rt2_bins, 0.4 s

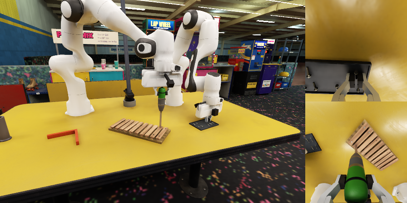R 478 89 216, -2 -1 -100, 0 -100 1, 36. L 445 412 15, 0 0 -100, -26 97 0, 4. Camera 1155 -174 401, -91 29 -30, 30 95 1

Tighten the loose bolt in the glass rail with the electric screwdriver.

0 128 128 128 128 128 128 255 126 128 128 128 128 128 232
